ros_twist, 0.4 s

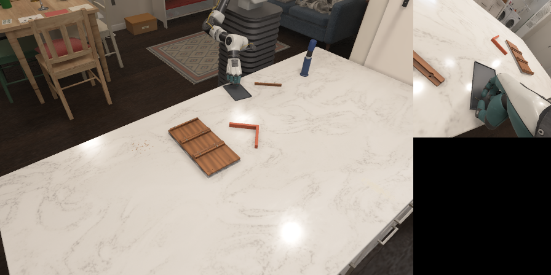R 490 -539 9, -1 0 -100, 83 -55 -1, 1, tips 18 35 106, 18 59 108, 6 43 74, -9 40 66, -21 39 60. Base. Camera 1497 -1432 832, -61 42 -67, 58 82 -1

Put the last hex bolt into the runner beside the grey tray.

twist: {linear: {x: -0.002, y: 0.002, z: -0.018}, angular: {x: 0.01, y: 0.01, z: 0.00}}
gripper: {position: 0.001}
thumb: {thumb_x: 0.000, thumb_y: 0.000, thumb_z: 0.000}
index: {index_x: 0.000, index_y: 0.000, index_z: 0.000}
middle: {middle_x: 0.000, middle_y: 0.000, middle_z: 0.000}
ring: {ring_x: 0.000, ring_y: 0.000, ring_z: 0.000}
little: {little_x: 0.000, little_y: 0.000, little_z: 0.000}
cmd_vel: {linear: {x: 0.000, y: 0.000}, angular: {z: 0.000}}
